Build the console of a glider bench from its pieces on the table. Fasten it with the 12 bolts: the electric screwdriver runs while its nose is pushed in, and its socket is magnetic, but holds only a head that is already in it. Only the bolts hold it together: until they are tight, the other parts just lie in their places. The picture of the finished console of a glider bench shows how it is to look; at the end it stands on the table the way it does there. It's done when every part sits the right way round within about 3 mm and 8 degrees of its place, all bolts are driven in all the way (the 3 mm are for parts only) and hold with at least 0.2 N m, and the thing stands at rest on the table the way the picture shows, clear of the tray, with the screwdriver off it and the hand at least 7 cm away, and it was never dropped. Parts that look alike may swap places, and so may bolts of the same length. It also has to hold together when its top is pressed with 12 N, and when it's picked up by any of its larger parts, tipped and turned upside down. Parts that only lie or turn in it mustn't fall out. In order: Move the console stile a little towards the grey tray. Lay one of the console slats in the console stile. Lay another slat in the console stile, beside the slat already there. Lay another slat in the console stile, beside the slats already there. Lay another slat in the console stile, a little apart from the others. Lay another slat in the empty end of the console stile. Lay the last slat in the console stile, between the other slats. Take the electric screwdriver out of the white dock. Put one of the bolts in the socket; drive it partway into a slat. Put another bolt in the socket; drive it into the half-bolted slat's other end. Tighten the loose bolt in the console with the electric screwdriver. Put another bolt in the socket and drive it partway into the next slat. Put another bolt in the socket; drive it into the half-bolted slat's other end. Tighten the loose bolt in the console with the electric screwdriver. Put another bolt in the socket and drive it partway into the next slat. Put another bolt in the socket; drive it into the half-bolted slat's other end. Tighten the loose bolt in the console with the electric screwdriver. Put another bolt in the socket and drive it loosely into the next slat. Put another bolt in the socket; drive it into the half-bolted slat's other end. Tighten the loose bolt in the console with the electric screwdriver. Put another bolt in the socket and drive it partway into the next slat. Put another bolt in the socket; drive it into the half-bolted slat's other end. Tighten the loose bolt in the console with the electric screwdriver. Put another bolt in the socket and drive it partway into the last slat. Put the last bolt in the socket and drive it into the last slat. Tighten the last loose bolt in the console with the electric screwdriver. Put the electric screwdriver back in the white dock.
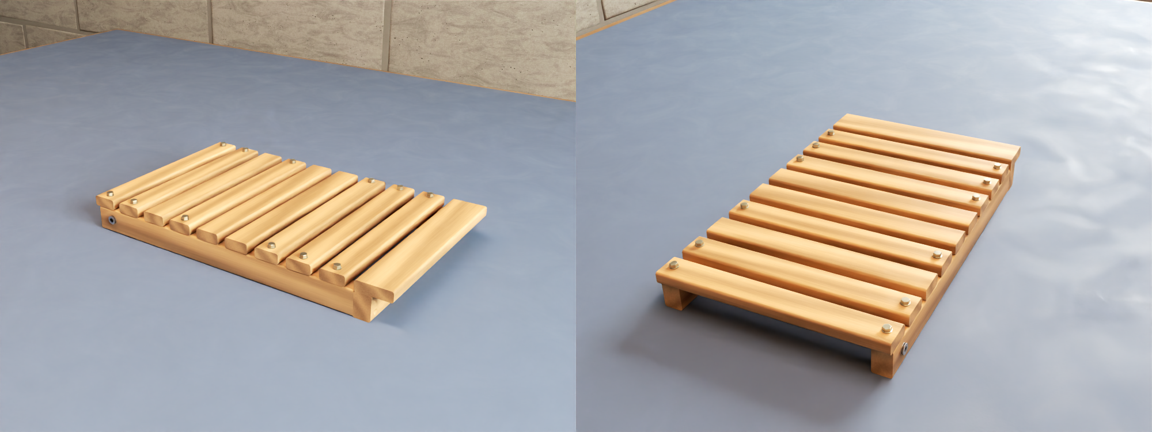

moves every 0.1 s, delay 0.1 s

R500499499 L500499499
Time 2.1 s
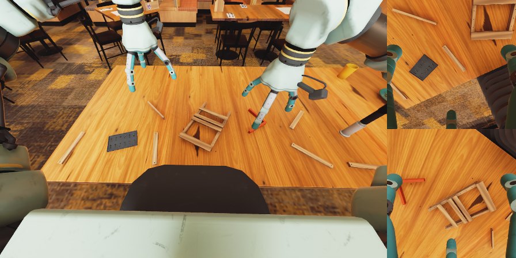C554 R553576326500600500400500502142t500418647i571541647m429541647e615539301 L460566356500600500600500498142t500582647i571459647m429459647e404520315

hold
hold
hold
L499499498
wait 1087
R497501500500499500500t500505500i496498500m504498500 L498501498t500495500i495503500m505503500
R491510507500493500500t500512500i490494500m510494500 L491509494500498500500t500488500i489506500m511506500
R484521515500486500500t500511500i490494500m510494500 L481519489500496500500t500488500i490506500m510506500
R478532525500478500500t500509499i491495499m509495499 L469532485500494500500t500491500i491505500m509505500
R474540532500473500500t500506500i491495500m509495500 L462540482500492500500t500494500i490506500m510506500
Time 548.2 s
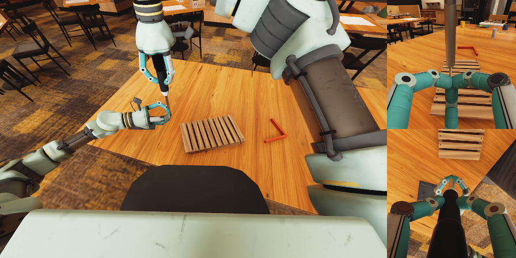C554 R473562346499600501476501403022t500480646i514508646m482511646e538520321 L474605346595510529530450418000t500507633i506497632m493496633e372596275

Rt498522488
Rt498522488
Rt498522488
Rt498522488
Rt498522488
Rt498522488
Rt498522488
Rt498522488
Rt498522488
Rt498522488
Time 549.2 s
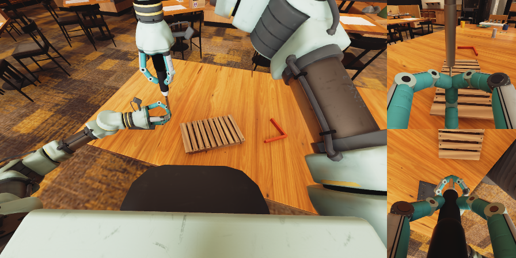C554 R473562346499600501476501403022t500480646i514508646m482511646e538520321 L474605346595510529530450418000t500507633i506497632m493496633e372596275

Rt498522488i480489487
Rt498522488
Rt498522488
Rt498522488m524482483
Rt498522488
Rt498522488
Rt498522488
Rt498522488
Rt498522488
Rt498522488
Rt498522488
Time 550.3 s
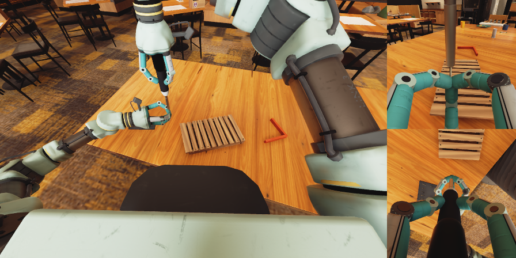C554 R473562346499600501476501403022t500480646i514508646m481511646e538520321 L474605346595510529530450418000t500507633i506497632m493496633e372596275

Rt498522488
Rt498522488
Rt498522488
Rt498522488
Rt498522488
Rt498522488
Rt498522488
Rt498522488
Rt498522488
Rt498522488
Rt498522488
Rt498522488
Rt498522488
Rt498522488
Rt498522488
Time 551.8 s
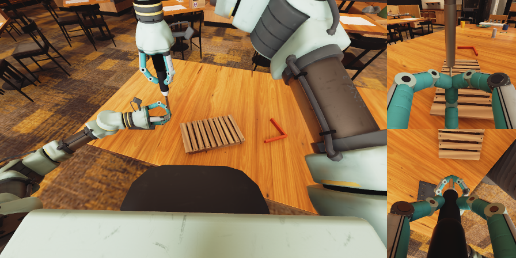C554 R473562346499600501476501403022t500480646i514508646m481511646e538520321 L474605346595510529530450418000t500507633i506497632m493496633e372596275

Rt498522488
Rt498522488
Rt498522488i481488487
Rt498522488
Rt498522488
Rt498522488m525482483
Rt498522488
Rt498522488
Rt498522488
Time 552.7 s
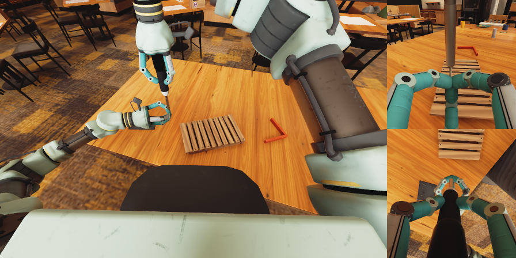C554 R473562346499600501476501403022t500480646i514508646m482511646e538520321 L474605346595510529530450418000t500507633i506497632m493496633e372596275

Rt498522488
Rt498522488
Rt498522488
Rt498522488
Rt498522488
Rt498522488
Rt498522488
Rt498522488
Rt498522488
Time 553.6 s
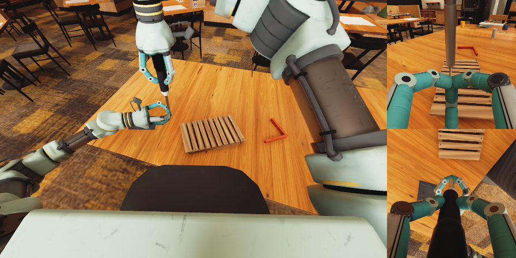C554 R473562346499600501476501403022t500480646i514508646m482511646e538520321 L474605346595510529530450418000t500507633i506497632m493496633e372596275

Rt498522488
Rt498522488
Rt498522488
Rt498522488
Rt498522488
Rt498522488
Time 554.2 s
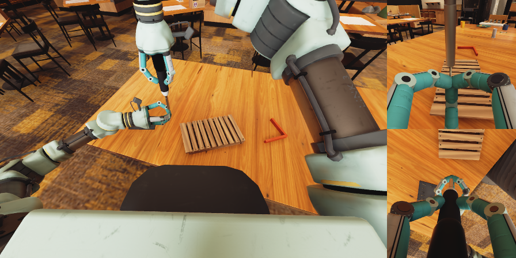C554 R473562346499600501476501403022t500480646i514508646m482511646e538520321 L474605346595510529530450418000t500507633i506497632m493496633e372596275

Rt498522488
Rt498522488
Rt498522488
Rt498522488
Rt498522488
Rt498522488
Rt498522488
Rt498522488
Rt498522488
Rt498522488
Rt498522488
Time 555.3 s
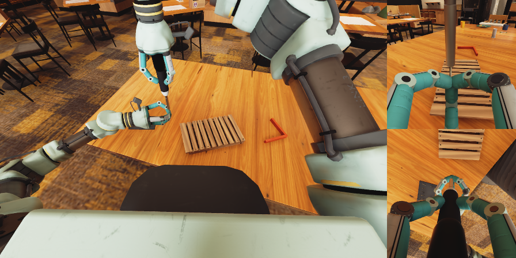C554 R473562346499600501476501403022t500480646i514508646m482511646e538520321 L474605346595510529530450418000t500507633i506497632m493496633e372596275

Rt498522488
Rt498522488
Rt498522488
Rt498522488
Rt498522488
Rt498522488
Rt498522488
Rt498522488
Rt498522488
R502497499t498522488 L500499498
R512496502500501500500t498522488 L490503496t500500499i500500499m501501498
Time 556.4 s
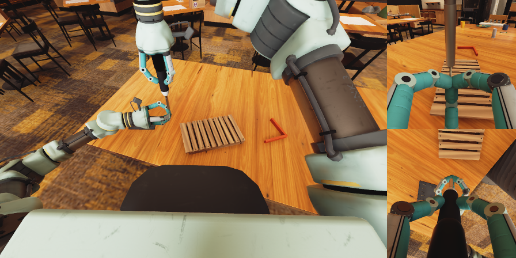C554 R473562346499600501476501403022t500480646i514508646m482511646e538520321 L474605346595510529530450418000t500507633i506497632m493496633e372596275

R524495506500503500500t498522488 L478508495500500501500t500504499i503498500m498499499
R538498511500504500500t498522488 L466513500495496511500t500506499i505496500m496497499
R547503515500505500500t498522488 L460515507490492523500t500506500i505497500m496497500
R551508517500505500500t498522488 L458516514485489533500
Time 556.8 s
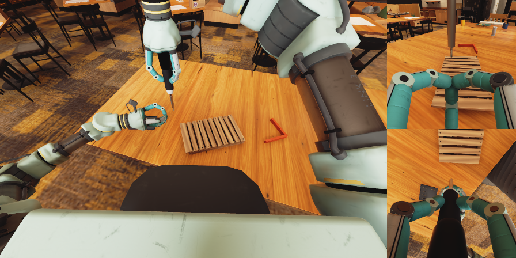C554 R481562349499600501473501404022t500480646i514508646m482511646e547520322 L466608346594516530534450420006t500512632i509494632m490494632e368590272

R551509518500505500500t498522488 L458517518483488537500
R550509518500505500500t498522488 L459518521483486538500
R553509519500506500500t498522488 L461519520483484535500
R557511521500506500500t498522488 L464519519483481531500
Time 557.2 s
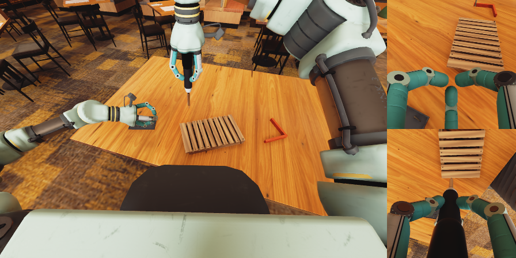C555 R498566355499600501467501406022t500480646i514508646m482511646e561523322 L452616352574557534563456436012t500514632i512494632m488493633e364571278

R562512524500507500500t498522488 L471517514482474521500
R563512526501507500500t498522488 L478514511481465510500
R563511526501507500500t498522488e535513496 L483512508481458503500
R561511525501507500500t498522488 L485512506482454499500
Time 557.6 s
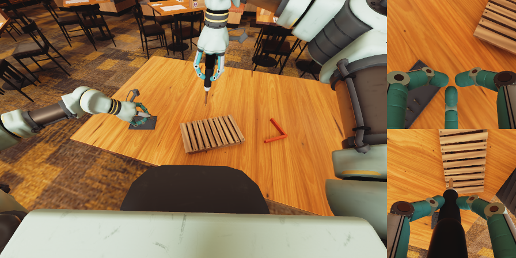C555 R520571365499600501459501409022t500480646i514508646m482511646e575526321 L440623358546580538589461475012t500514632i512493632m488493633e366568283

R560511523500507500500t498522488 L485512506482453499500
R560512521500507500500t498522488 L485512506482453498500
R558515520500507499500t498522488 L485511507482453498500
R554520519501506499500t498522488 L485511507482454498500
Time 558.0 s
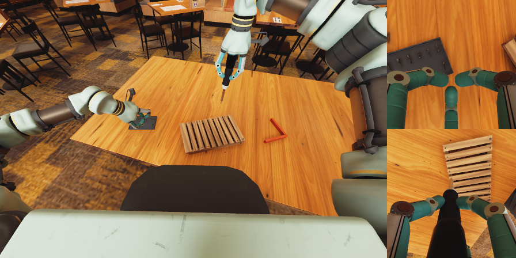C555 R540576373499600501452501412022t500480646i514508646m482511646e585530319 L434628360526588540586460532012t500514632i512493632m488493633e369570288

R541528516501504500500t498522488 L486512507482454498500
R528534511t498522488i480489487 L485513508482454499500
R516538506500501500500t498522489 L485514508482454499500
R509539501t498522488 L485513508482454499500
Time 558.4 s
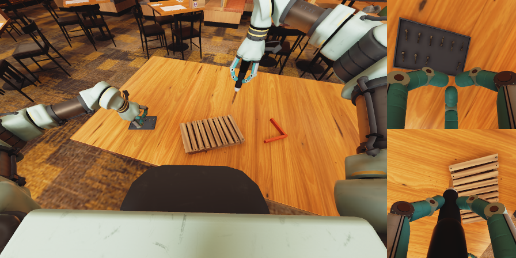C555 R550585377499600502449501414022t500480646i514508646m482511646e590537318 L429633362511594531560469573012t500514632i512493632m488493633e374572295

R505537498t498522488 L485514508482454498500
R502533497t498522488 L485513509482454498500
R500525497t498522488 L485513509482455498500
R499518497t498522488 L487512509484459499500
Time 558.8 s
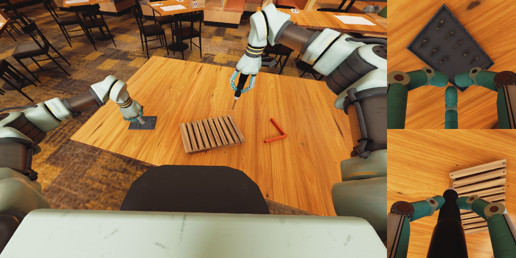C555 R552599377500600501448501414022t500480646i514508646m482511646e592544318 L423639365501599510506490599012t500514632i512493632m488493633e381574302

R499509497t498522488 L491508506489471499500
Rt498522488 L495503502494484500500
Rt498522488
Rt498522488
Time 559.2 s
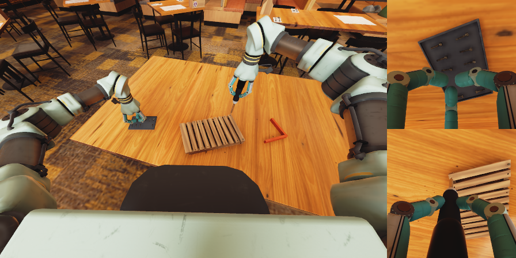C555 R552602377500600502448501414022t500480646i514508646m482511646e593546318 L420641366500600500480500598012t500514632i512493632m488493633e385575305

Rt498522488
Rt498522488
Rt498522488
Rt498522488
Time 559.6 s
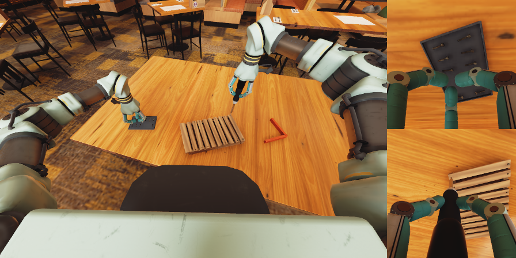C555 R552602377500600501448501414022t500480646i514508646m482511646e593546318 L420641367500600500480500598012t500514632i512493632m488493633e385575305

Rt498522488
Rt498522488
Rt498522488
Rt498522488
Rt498522488
Rt498522488
Rt498522488
Rt498522488
Rt498522488
Rt498522488
Rt498522488
Rt498522488
Rt498522488
Rt498522488
Rt498522488
Rt498522488
Rt498522488
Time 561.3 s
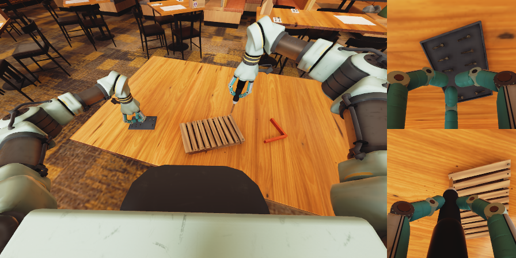C555 R552602377500600502448501414022t500480646i514508646m482511646e593546318 L420641367500600500480500598012t500514632i512493632m488493633e385575305

Rt498522488
Rt498522488
Rt498522488
Rt498522488m524483483
Rt498522488
Rt498522488i481488487
Rt498522488m525483483
Rt498522488
Rt498522488m525482483
